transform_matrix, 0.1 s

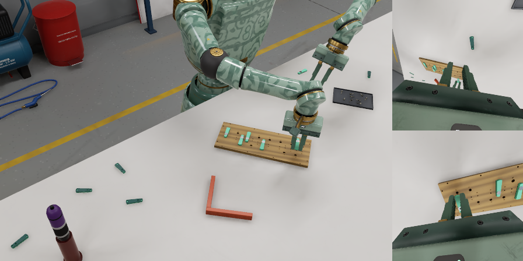R 652 -215 819, 0 2 -100, -82 -57 -1, 13. L 525 6 897, 0 -47 -88, 90 38 -20, 24. Base. Camera 1151 -1011 1704, -58 45 -68, 61 79 1
right matrix: 0.571 -0.821 -0.003 0.652 -0.820 -0.571 0.021 -0.215 -0.019 -0.010 -1.000 0.819; gripper: 0.013
left matrix: -0.428 0.904 0.003 0.525 0.795 0.378 -0.474 0.006 -0.430 -0.200 -0.880 0.897; gripper: 0.024
base: 0.000 0.000 0.000

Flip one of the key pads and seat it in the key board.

right matrix: 0.579 -0.816 -0.002 0.654 -0.816 -0.579 -0.001 -0.216 0.000 0.002 -1.000 0.803; gripper: 0.009
left matrix: -0.588 0.809 0.007 0.537 0.777 0.567 -0.273 0.001 -0.225 -0.155 -0.962 0.885
